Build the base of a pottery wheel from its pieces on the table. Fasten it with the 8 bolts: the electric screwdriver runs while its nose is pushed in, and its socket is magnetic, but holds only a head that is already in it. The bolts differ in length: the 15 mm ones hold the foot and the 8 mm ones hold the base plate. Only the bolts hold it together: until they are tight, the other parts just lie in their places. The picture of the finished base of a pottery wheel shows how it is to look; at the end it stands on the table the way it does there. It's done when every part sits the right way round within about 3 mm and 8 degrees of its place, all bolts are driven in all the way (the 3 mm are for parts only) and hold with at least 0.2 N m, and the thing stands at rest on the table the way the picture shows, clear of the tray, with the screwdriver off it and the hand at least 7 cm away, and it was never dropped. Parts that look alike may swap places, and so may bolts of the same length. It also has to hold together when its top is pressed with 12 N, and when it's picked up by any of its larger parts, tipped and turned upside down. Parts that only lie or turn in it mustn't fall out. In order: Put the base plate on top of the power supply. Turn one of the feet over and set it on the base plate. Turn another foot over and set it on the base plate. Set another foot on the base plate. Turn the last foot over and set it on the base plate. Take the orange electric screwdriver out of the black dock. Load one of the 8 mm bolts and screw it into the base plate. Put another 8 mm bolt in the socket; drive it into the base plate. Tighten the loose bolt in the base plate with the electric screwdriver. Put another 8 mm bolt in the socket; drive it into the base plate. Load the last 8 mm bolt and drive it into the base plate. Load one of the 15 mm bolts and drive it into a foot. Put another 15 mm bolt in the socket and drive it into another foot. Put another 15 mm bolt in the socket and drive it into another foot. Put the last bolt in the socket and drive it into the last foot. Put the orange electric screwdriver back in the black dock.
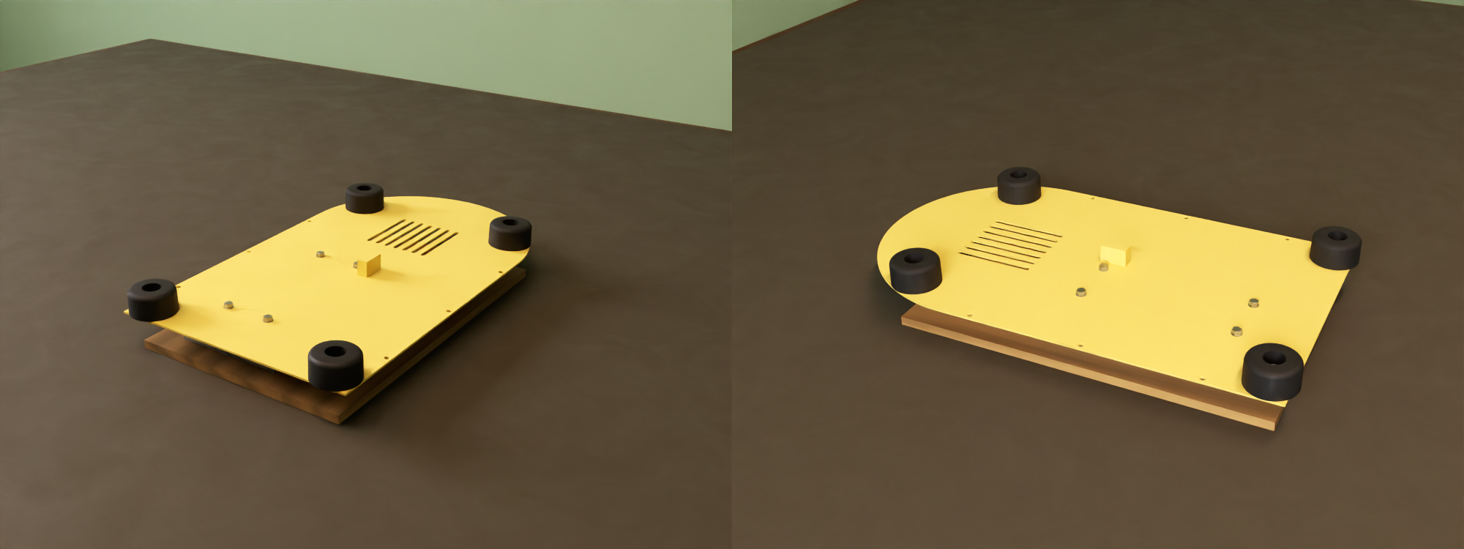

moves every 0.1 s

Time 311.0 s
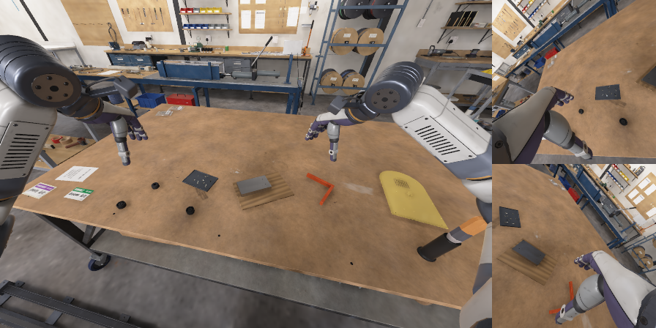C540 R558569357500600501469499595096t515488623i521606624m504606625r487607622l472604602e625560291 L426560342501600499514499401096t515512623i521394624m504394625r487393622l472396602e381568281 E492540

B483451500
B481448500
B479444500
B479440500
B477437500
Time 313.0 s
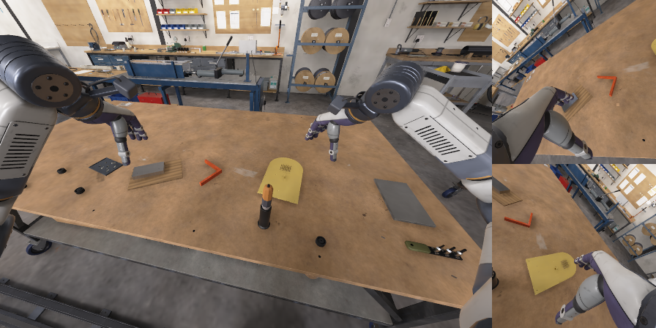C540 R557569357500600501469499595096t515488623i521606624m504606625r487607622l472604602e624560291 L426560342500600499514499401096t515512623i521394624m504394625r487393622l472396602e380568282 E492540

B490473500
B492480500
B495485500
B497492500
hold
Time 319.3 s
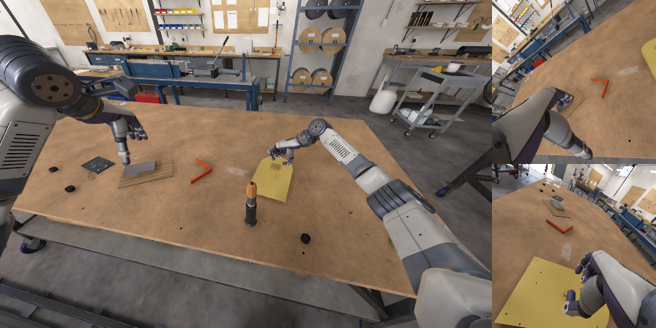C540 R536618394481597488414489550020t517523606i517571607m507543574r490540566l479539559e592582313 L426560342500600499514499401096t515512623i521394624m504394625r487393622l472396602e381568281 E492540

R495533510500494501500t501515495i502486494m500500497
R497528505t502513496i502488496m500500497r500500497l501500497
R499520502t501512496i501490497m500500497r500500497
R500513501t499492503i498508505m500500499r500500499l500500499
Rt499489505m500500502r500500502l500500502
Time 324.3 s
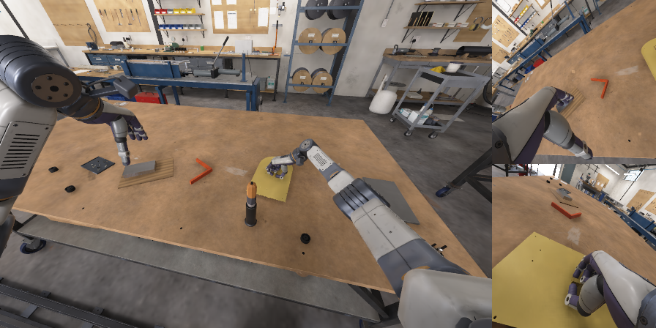C540 R535643399481597488412489546003t518533606i518559608m506543574r490541566l479539559e575587318 L426560342500600499514499401096t515512623i521394624m504394625r487393622l472396602e380568282 E492540

Rt500499501i501495500
Rt500496501i501495500
Rt500504498i501495497m500500499
R500502500t501512494i502489492m500500497r500500497l500500498
Rt502519490i503484488l501500497
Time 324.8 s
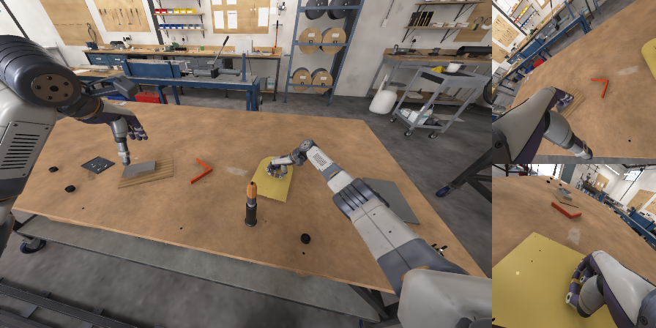C540 R535644399481597487412489546000t518536604i519555607m507543573r490541564l479539558e575587318 L426560342500600499514499401096t515512623i521394624m504394625r487393622l472396602e381568281 E492540

R501501500t502515492i503485490m500500497
R501502500t502517491i503483489m500500497r500500497l501501497
Rm500500497
R501503500m500500497r500500497l500500498
Ri503482488m500500497r499500497l500500498
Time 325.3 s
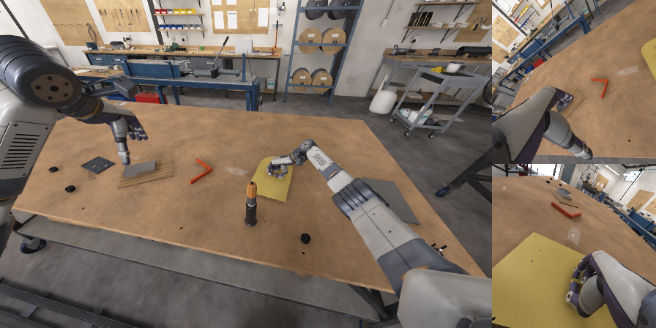C540 R535644400481597488412488546000t518537605i519555608m507543568r491540560l479540554e575587319 L426560342500600499514499401096t515512623i521394624m504394625r487393622l472396602e381568282 E492540

Rm500500497l500500498
Rm500500497r500501497l500501498
R501503500m500500497r500501498l500501498
Rm500501498
Rm500501498r500501499l500501499
Rm500501499
Rm500501499r500501499
Rr499501499
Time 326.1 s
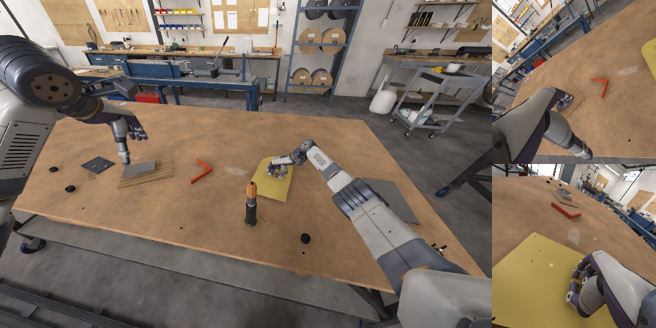C540 R535644400481597488412488546000t518537605i519555608m507545563r490542556l478542551e575586319 L426560342500600499514499401096t515512623i521394624m504394625r487393622l472396602e381568282 E492540

hold
R501502500
R501501500r500501500
R501499500
R501496500
R501490500i504483487
R500482500
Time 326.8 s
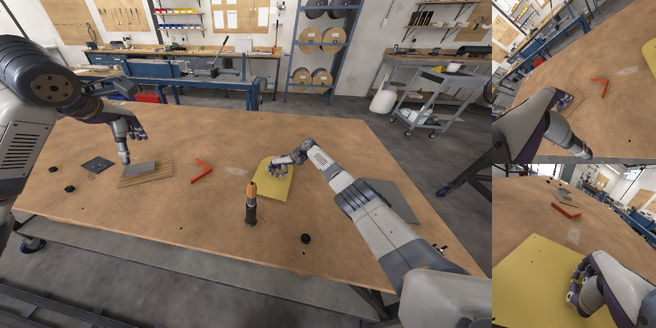C540 R535643399481597487412489546000t518536606i519555609m507545563r490543556l478542551e576587318 L426560342500600499514499401096t515512623i521394624m504394625r487393622l472396602e380568281 E492540

R499474500i504483486
R500467500
R500467500
R501470501
R500478500
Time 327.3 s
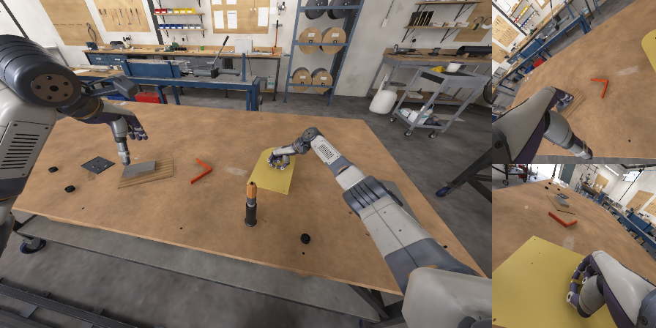C540 R535630399481597488412489546000t517536606i519555609m507545563r490543556l478542551e580584318 L426560342500600499514499401096t515512623i521394624m504394625r487393622l472396602e380568281 E492540

R500483500
R500490499
hold
hold
R499498500
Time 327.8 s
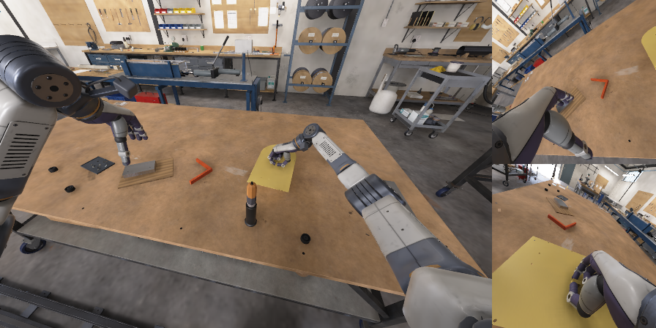C540 R535626399481597488412488546000t517536606i519555609m507545563r490543556l478542551e582583318 L426560342500600499514499401096t515512623i521394624m504394625r487393622l472396602e380568281 E492540

hold
hold
hold
hold
hold
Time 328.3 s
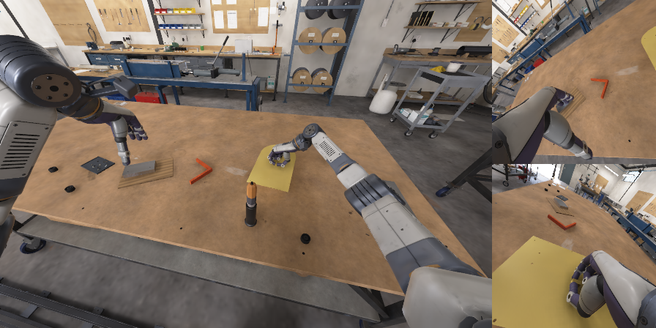C540 R535625400481597488412488546000t517536606i519555609m507545563r490543556l478542551e581582318 L426560342500600499514499401096t515512623i521394624m504394625r487393622l472396602e380568281 E492540

hold
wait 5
R500495499
R500491499
R500483500
R500473500
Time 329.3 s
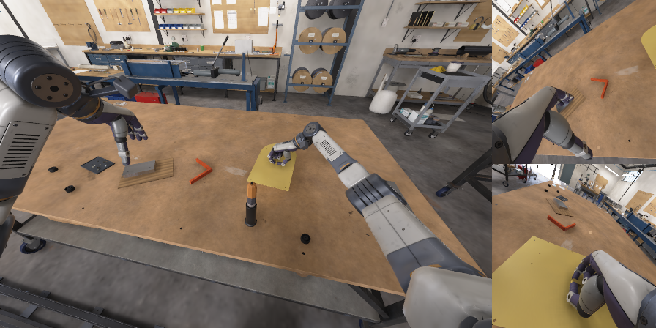C540 R535624399481597487412488546000t517536606i519555609m507545563r490543556l478542551e582582318 L426560342500600499514499401096t515512623i521394624m504394625r487393622l472396602e380568281 E492540

R500464500
R500457499
R500453499e505479504
R501451499
R500454499
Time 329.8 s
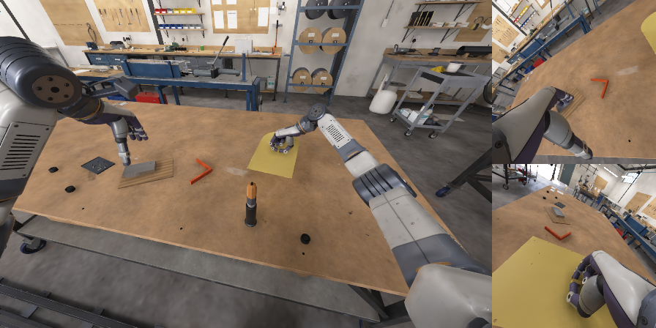C540 R535603400481597488412488546000t517536606i519555609m507545563r490543556l478542551e584574319 L426561342500600499514499401096t515512623i521394624m504394625r487393622l472396602e380568281 E492540

R499458499
R499465500
R500474500
R500484500
hold
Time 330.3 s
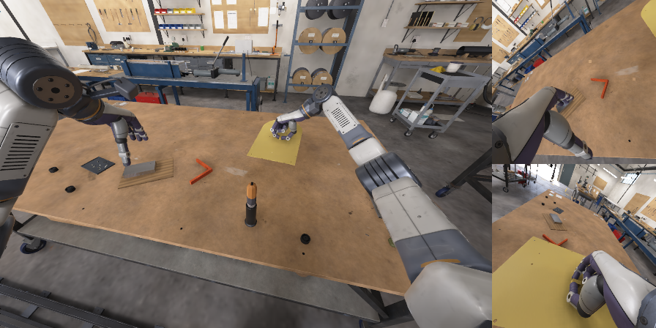C540 R535589400481597488412488546000t517536606i519555609m507545563r490543556l478542551e584567321 L426561342500600499514499401096t515512623i521394624m504394625r487393622l472396602e380568281 E492540

hold
hold
hold
hold
B500500493
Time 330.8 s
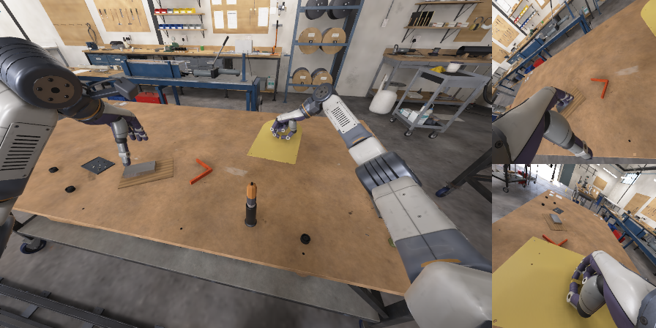C540 R535589400481597488412488546000t517536606i519555609m507545563r490543556l478542551e584567321 L426561342500600499514499401096t515512623i521394624m504394625r487393622l472396602e380568281 E492540

B500500478
B500500462
B500500448
B500500439
B500500435
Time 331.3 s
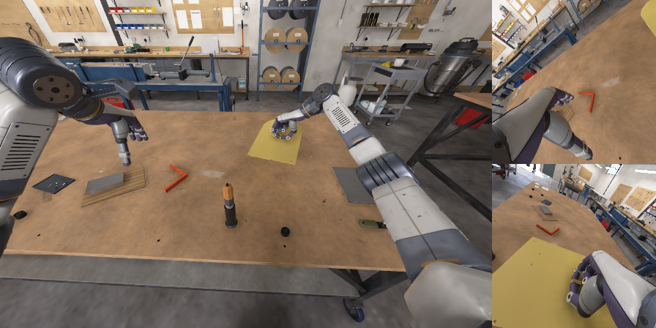C540 R535589400481597488412488546000t517536606i519555609m507545563r490543556l478542551e581567323 L426561342500600499514499401096t515512623i521394624m504394625r487393622l472396602e379568278 E492540

B500500437
B500500444
B500500456
R499497499 B500500471
B500501489
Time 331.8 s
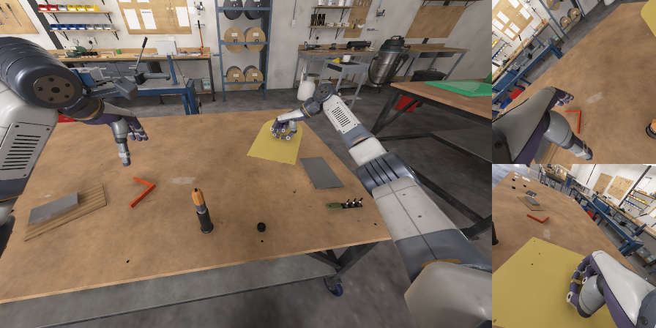C540 R535589400480597488412488546000t517536606i519555609m507545563r490543556l478542551e583567321 L426560342500600499514499401096t515512623i521394624m504394625r487393622l472396602e380568281 E492540

B500504499
B500510501
B500519500
B500527500
B500534500
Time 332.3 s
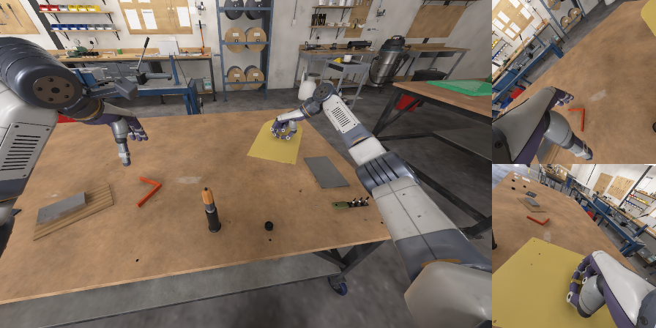C540 R535589400480597488412488546000t517536606i519555609m507545563r490543556l478542551e585567321 L426560342500600499514499401096t515512623i521394624m504394625r487393622l472396602e382568281 E492540

B500540500
Rt503516490 B500547500
B500552500
B500556500
B499561500
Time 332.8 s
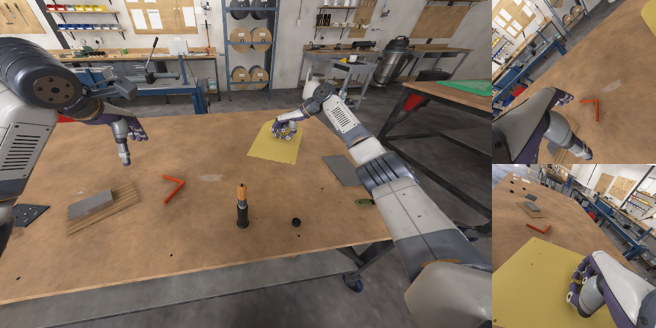C540 R535589400481597488412488546000t517536606i519555609m507545563r490543556l478542551e587567322 L426561342500600499514499401096t515512623i521394624m504394625r487393622l472396602e383568281 E492540

B499564500
B500567500
B500569500
B500571500
B500570500
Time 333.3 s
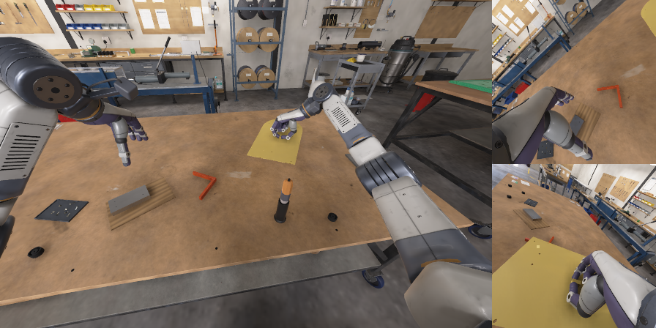C540 R535589400481597488412488546000t517536606i519555609m507545563r490543556l478542551e588567322 L426561342500600499514499401096t515512623i521394624m504394625r487393622l472396602e384568281 E492540

B500569500
B499566500
B499564500
B500562500
Ri504482485 B500557500
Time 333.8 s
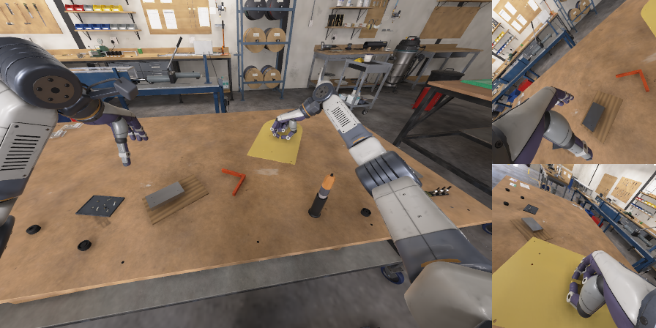C540 R535588400481597488412488546000t517536606i519555609m507545563r490543556l478542551e587567322 L426561342500600499514499401096t515512623i521394624m504394625r487393622l472396602e384568282 E492540

B500552500
B500546500
B500540500
B500534500
B500527500
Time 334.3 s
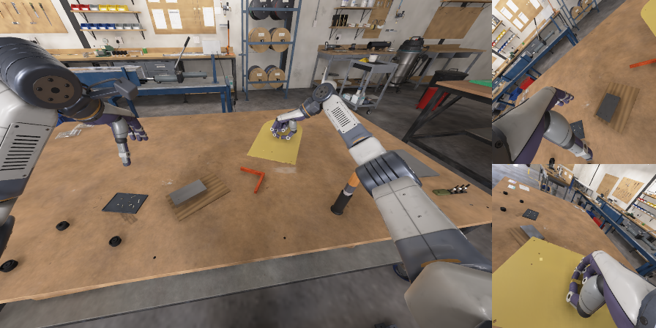C540 R535588400481597488412489546000t518536606i519555609m507545563r490543556l478542551e586567321 L426561342501600499514499401096t515512623i521394624m504394625r487393622l472396602e382568281 E492540

B500520500
B500511500
hold
hold
hold
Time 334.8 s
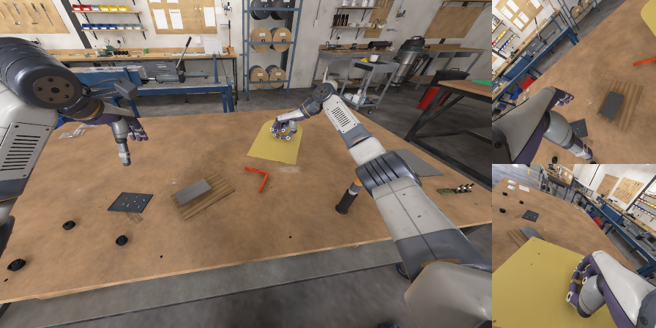C540 R535589400481597488412488546000t518536606i519555609m507545563r490543556l478542551e583567321 L426560342500600499514499401096t515512623i521394624m504394625r487393622l472396602e380568281 E492540

hold
hold
hold
hold
hold
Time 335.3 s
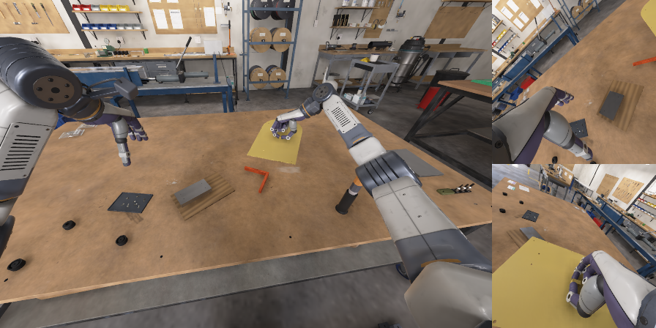C540 R535589400481597488412488546000t518536606i519555609m507545563r490543556l478542551e584567321 L426561342500600499514499401096t515512623i521394624m504394625r487393622l472396602e380568281 E492540

hold
hold
hold
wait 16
R497499498
R493501496500501500500
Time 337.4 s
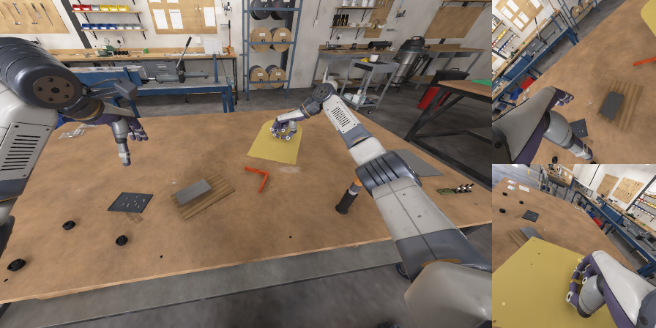C540 R535589399481597488412488546000t518536606i519555609m507545563r490543556l478542551e584567321 L426561342500600499514499401096t515512623i521394624m504394625r487393622l472396602e380568281 E492540

R486504494500503500500
R481507493500504501500
R474510491499505501500
R468512489499506501500
R462515486500507501500
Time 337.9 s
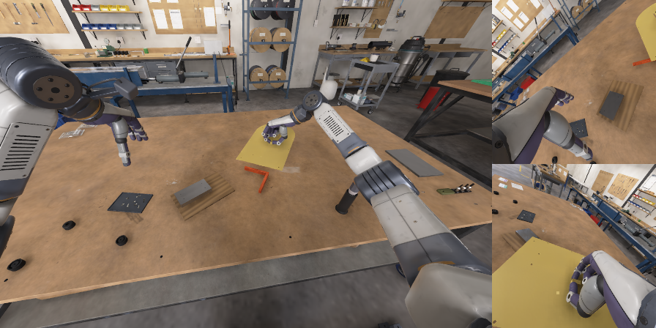C540 R524593396479597488416488552000t518536606i519555609m507545563r490543556l478542551e585574319 L426561342500600499514499401096t515512623i521394624m504394625r487393622l472396602e380568281 E492540

R457517484500508501500
R456518484499509501500
R455519484499509502500
R456519485500508502500e492514498
R457519485500508501500
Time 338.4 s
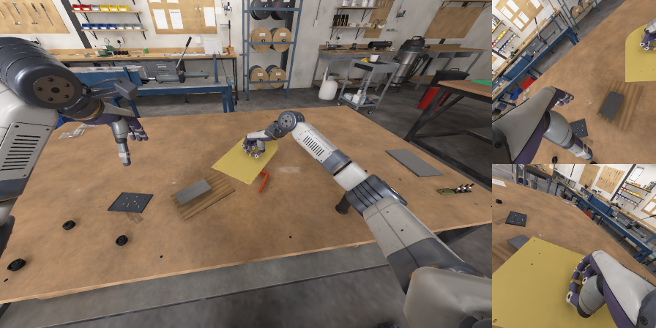C540 R502604389476597491424487564000t518536606i519555609m507545563r490543556l478542551e582583317 L426561342500600499514499401096t515512623i521394624m504394625r487393622l472396602e380568281 E492540

R456518485499508501500
R455519484499509501500
R455518484500509502500
R456519484500509501500
R456518484500508501500
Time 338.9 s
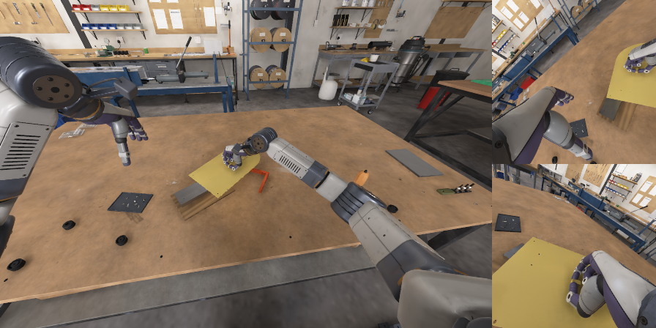C540 R480614381473596494435486575000t518536606i519554609m507545563r490543556l478542551e572590317 L426560342500600499514499401096t515512623i521394624m504394625r487393622l472396602e380568281 E492540

R456518484499508501500
R458518486499508501500
R463519487500507501500
R470520489500506501500
R475520491500505501500
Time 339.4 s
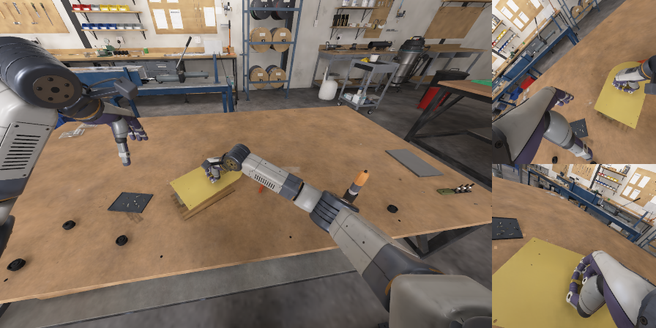C540 R460624374471596496445487582000t518536606i519554609m507545563r490543556l478542551e559597315 L426560342500600499514499401096t515512623i521394624m504394625r487393622l472396602e381568281 E492540

R482519494500504501500t503516490
R488518495e490507496
R494516496500501500500
R499512498
R500508499
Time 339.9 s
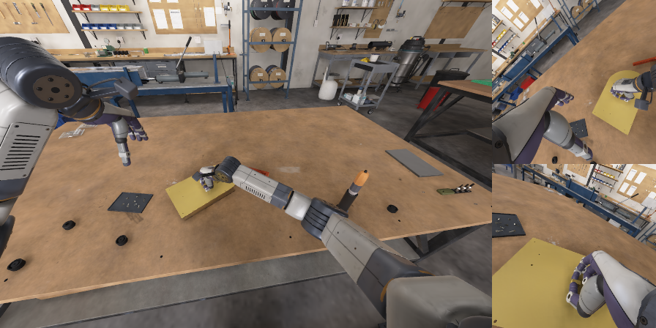C540 R454633372470595497448487584000t518536606i519554609m507545563r490543556l478542551e554600313 L426561342500600499514499401096t515512623i521394624m504394625r487393622l472396602e380568281 E492540

R501505500
R500501500
hold
R500498499
hold
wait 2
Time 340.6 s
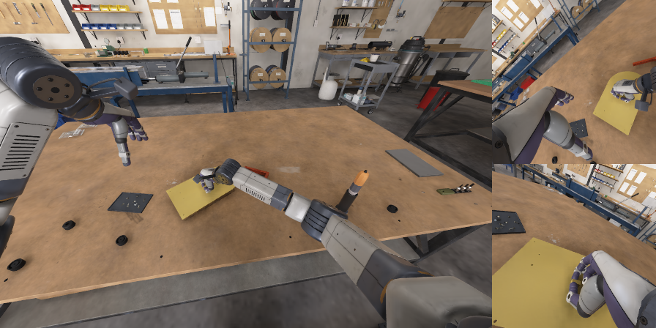C540 R454635372470595497448487584000t518536606i519554609m507545563r490543556l478542551e554601313 L426561342500600499514499401096t515512623i521394624m504394625r487393622l472396602e380568281 E492540

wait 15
R500499500
hold
R500501500500500501500
R500502501
R500503501500501501500
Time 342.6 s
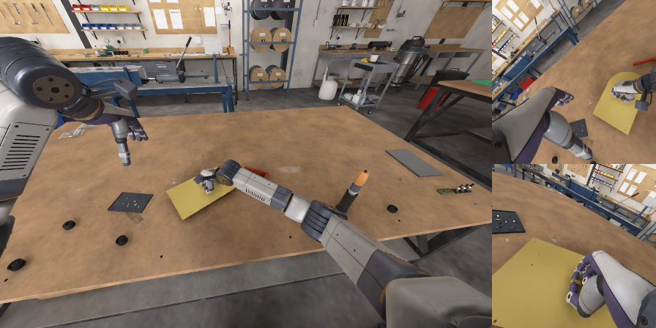C540 R454637373469595497448486584000t518536606i519554609m507545563r490543556l478542551e554602312 L426561342500600499514499401096t515512623i521394624m504394625r487393622l472396602e380568281 E492540

R499502501500501501500
R500502501
hold
R501500500i504483485
hold
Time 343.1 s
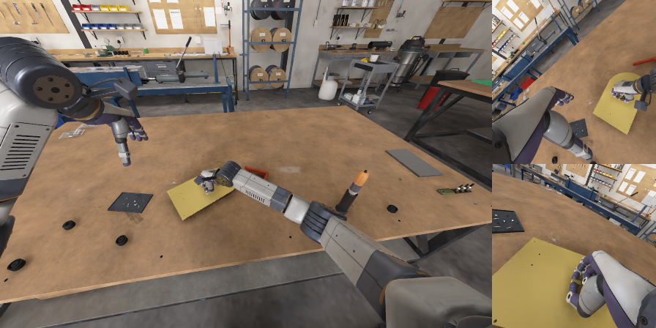C540 R454638373469595497449486585000t517536606i519555609m507545563r490543556l478542551e553602312 L426561342500600499514499401096t515512623i521394624m504394625r487393622l472396602e380568281 E492540

hold
hold
Rt504516490
hold
hold
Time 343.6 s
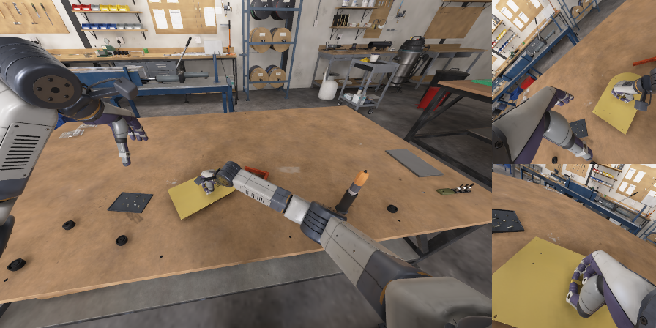C540 R454638373469595497449486585000t518536606i519554609m507545563r490543556l478542551e553602312 L426561342500600499514499401096t515512623i521394624m504394625r487393622l472396602e380568281 E492540

hold
R500499500
hold
hold
R500499499
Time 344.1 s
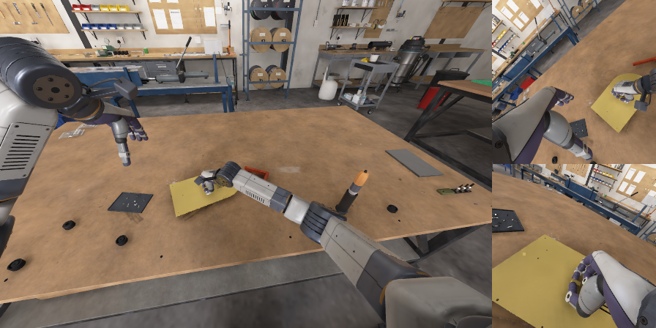C540 R454639373469595497449486585000t519536606i519554608m507545563r490543556l478542551e553602312 L426561342500600499514499401096t515512623i521394624m504394625r487393622l472396602e380568281 E492540

hold
Rt502517490i504483486
hold
hold
hold
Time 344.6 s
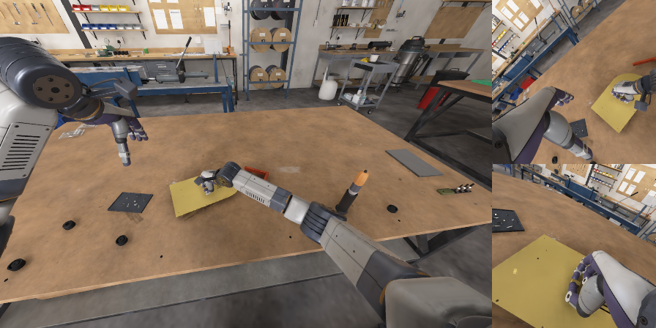C540 R454639373469595497449486585000t519536606i519554608m507545563r490543556l478542551e553603312 L426560342500600499514499401096t515512623i521394624m504394625r487393622l472396602e380568281 E492540

hold
hold
hold
hold
hold
hold
hold
Rt501517490
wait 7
R500498500
R500496500
R500496500500496500500
R500496501500489501500
R500496502500487501500
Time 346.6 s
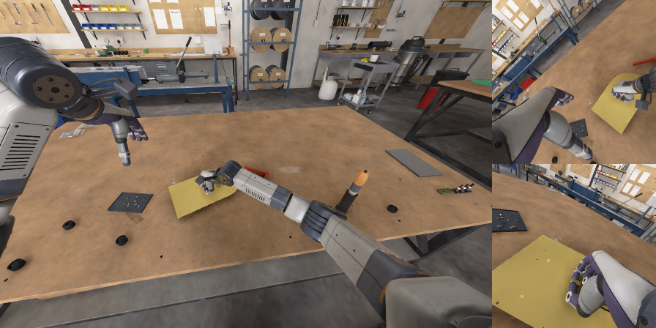C540 R454638373469595494444487582000t519536606i519554608m507545563r490543556l478542551e553601313 L426561342500600499514499401096t515512623i521394624m504394625r487393622l472396602e380568281 E492540

R500497502
R500498500500497500500
R500499500
R500500500
hold
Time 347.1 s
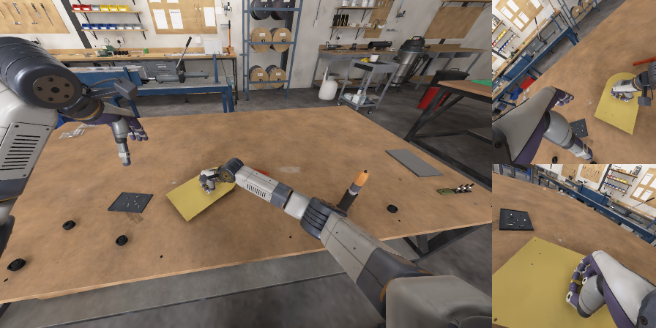C540 R454639374469595492438486577000t518536606i519554608m507545563r490543556l478542551e553600313 L426560342500600499514499401096t515512623i521394624m504394625r487393622l472396602e380568281 E492540

hold
hold
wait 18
R500498500
R500497499500502500500
R500496499500507500500
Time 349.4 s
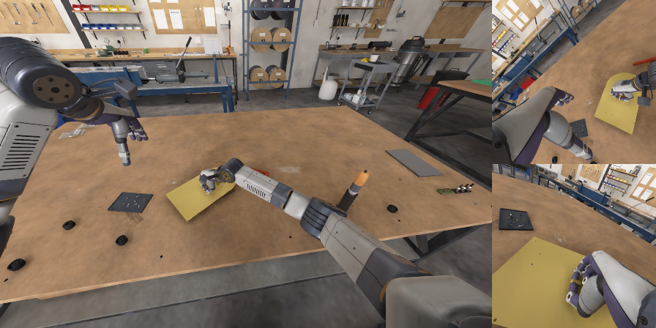C540 R454639374469595492439487578000t518536606i519554608m507545563r490543556l478542551e553600313 L426560342500600499514499401096t515512623i521394624m504394625r487393622l472396602e380568281 E492540

R500496499501510500500
R500497499501508500500
hold
R500499500e501498501
R501500500
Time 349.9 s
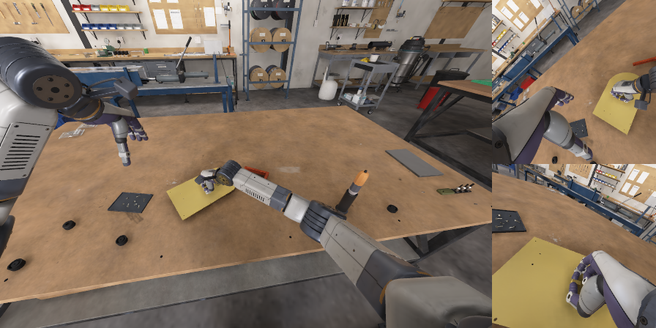C540 R454638373469595496447486584000t518536606i519554608m507545563r490543556l478542551e553602312 L426560342500600499514499401096t515512623i521394624m504394625r487393622l472396602e380568281 E492540

R501500500
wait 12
Rt502517489
hold
hold
hold
hold
hold
hold
hold
R500501500t502514492i503485489
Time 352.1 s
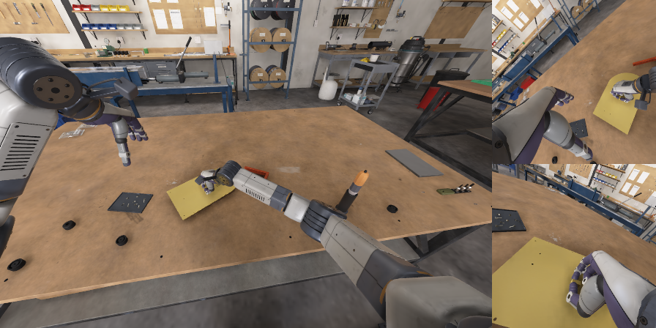C540 R454639374469595495447486583000t518536606i519554608m507545563r490543556l478542551e553601313 L426561342500600499514499401096t515512623i521394624m504394625r487393622l472396602e380568281 E492540

Rt501506497i501493496
Rt500499500i500501500
Rt500497500i500503500
hold
hold
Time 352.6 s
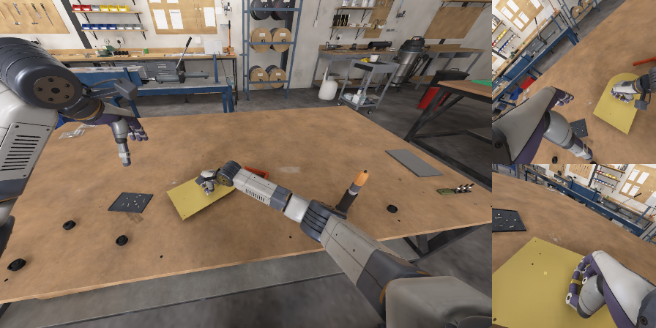C540 R454639374469595496447486583002t517534606i519557609m507545563r490543556l478542551e553602313 L426561342500600499514499401096t515512623i521394624m504394625r487393622l472396602e380568281 E492540

Rt500497500i499505499m500499502r500499502l500499501
Ri499506499m500499506r500497503l500499503
Rr500497505l500499503
Ri500502500m500500506r500499506l501499506
Rt500498501i500502500m500500506r500500505
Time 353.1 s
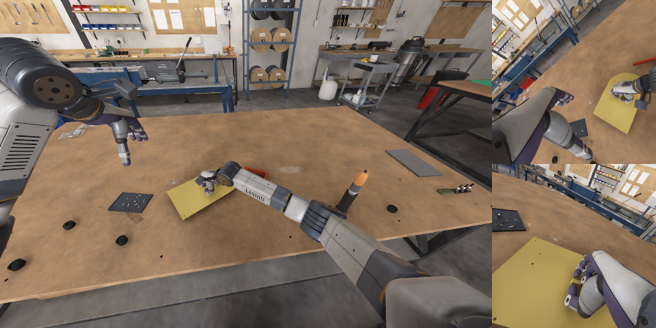C540 R454639374469595496447486583007t517531606i518563608m507544569r490540561l478540555e553602313 L426561342500600499514499401096t515512623i521394624m504394625r487393622l472396602e380568281 E492540

Rr500499503l500500503
R500499500t500497501m500500503r500500502l500500502
R500498500r500500502
R500495500t500497501i499501500
R500489500t500499500
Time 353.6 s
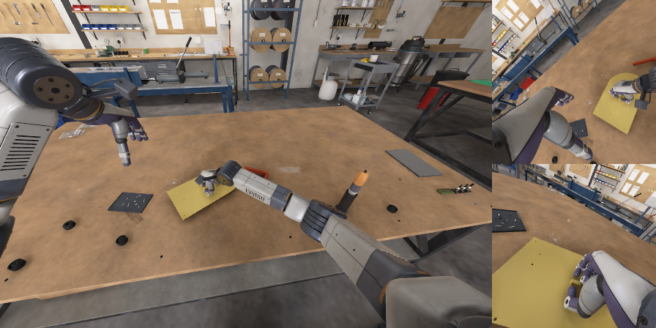C540 R454638374469595496447486583011t517528607i518565608m507544574r490540566l478540559e553601313 L426561342500600499514499401096t515512623i521394624m504394625r487393622l472396602e380568281 E492540

R500482500t499497500i499504500m500500501
R500476500t500498499
R499471500t500497500i500503500
R500474500t500498500i500502500
R500480500
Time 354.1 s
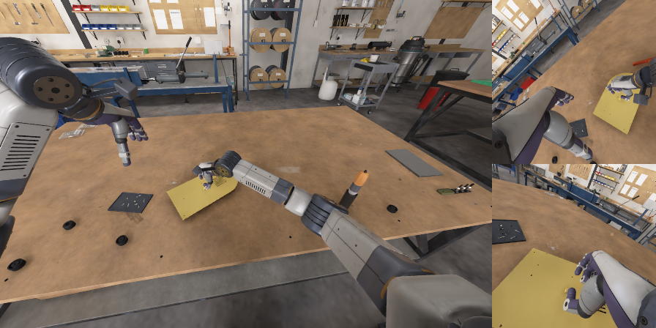C540 R454627374469595496447486583016t517525606i517569608m507544574r490540566l478540559e554597315 L426561342500600499514499401096t515512623i521394624m504394625r487393622l472396602e380568281 E492540

R500489501
hold
hold
hold
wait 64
R500499500
